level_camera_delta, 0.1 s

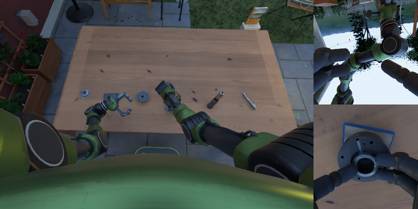R 115 988 382, 4 100 4, -96 2 29, 22, tips 0 -19 128, 12 20 131, -12 20 131. L -148 835 317, 99 -1 -10, 10 -24 97, 40, tips 0 29 130, 12 -28 131, -12 -28 130. Base. Camera 1045, 0 93 36, 100 0 0

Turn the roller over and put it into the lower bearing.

R500506500494500501485t500510494i500492497m500492497 L500500500500500500501t500500500i500500500m500500500 B500500500
